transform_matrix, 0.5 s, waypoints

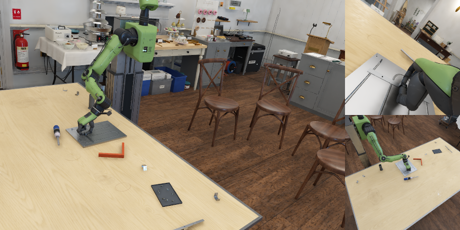R 387 -561 767, 1 -8 -100, -1 -100 8, 2, tips 17 34 106, 19 56 108, 7 45 63, -10 43 56. Base. Camera 1839 -1249 1657, -67 62 -40, 62 77 15
matrix: 1.000 -0.012 0.008 0.387 -0.011 -0.996 -0.083 -0.561 0.009 0.083 -0.996 0.767; gripper: 0.002; thumb: 0.017 0.034 0.106; index: 0.019 0.056 0.108; middle: 0.007 0.045 0.063; ring: -0.010 0.043 0.056
base: 0.000 0.000 0.000

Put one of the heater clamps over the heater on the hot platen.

matrix: 1.000 -0.014 0.006 0.387 -0.013 -0.996 -0.093 -0.562 0.007 0.093 -0.996 0.766; gripper: 0.008; thumb: 0.017 0.031 0.107; index: 0.018 0.064 0.108; middle: 0.007 0.043 0.073; ring: -0.010 0.040 0.064
